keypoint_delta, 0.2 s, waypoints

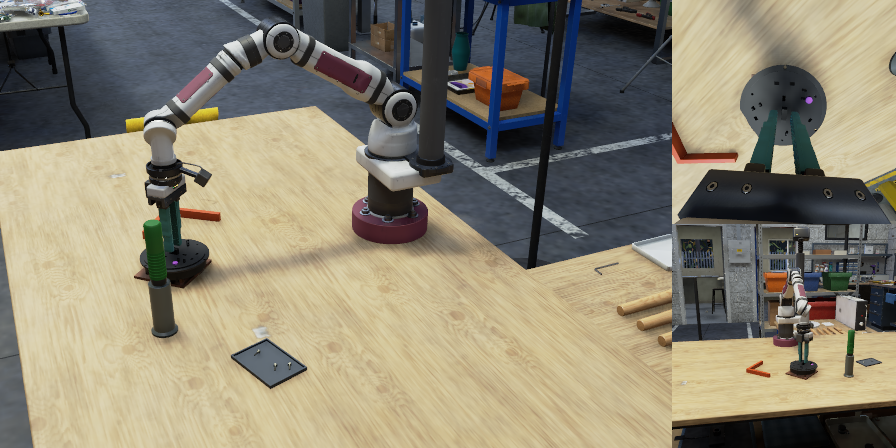R -334 778 1458, 0 100 0, -36 0 -93, 19. Camera 1605, 0 45 89, 100 1 0

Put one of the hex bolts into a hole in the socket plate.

R500489501500501498500501498
